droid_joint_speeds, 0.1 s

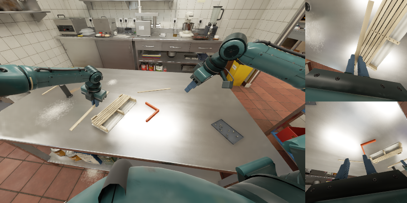R joints 91 76 -75 119 90 -80 19, 447 -298 282, 38 18 -91, -42 91 0, 40. L joints 102 15 -125 64 95 -72 17, 612 188 145, 18 29 -94, -47 -81 -34, 10. Torso joints 378. Base. Head -15 42. Camera 110 -22 552, 72 -19 -67, -26 -97 0

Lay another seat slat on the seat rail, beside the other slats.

[0.00, -0.01, 0.00, 0.00, 0.00, 0.00, 0.01, 0.64, 0.00, 0.00, 0.00, 0.00, 0.00, 0.00, 0.00, 1.00, 0.000, 0.000, 0.000, -0.51, 0.00, 0.00]
